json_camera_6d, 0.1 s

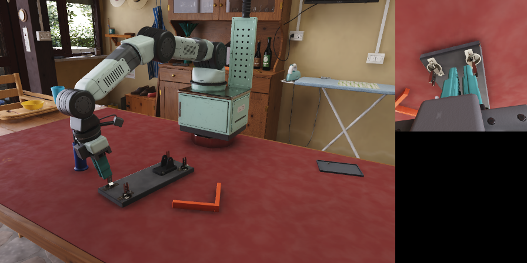R -271 120 846, 18 86 48, -71 -23 67, 10. Camera 1240, 2 -94 -33
{"arm": {"position": [-0.271, 0.120, 0.846], "rotation": [-0.682, 0.459, -0.569, -0.710, -0.229, 0.666], "gripper": 0.010}}

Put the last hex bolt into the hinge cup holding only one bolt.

{"arm": {"position": [-0.226, 0.113, 0.827], "rotation": [-0.521, 0.513, -0.682, -0.831, -0.122, 0.542], "gripper": 0.010}}
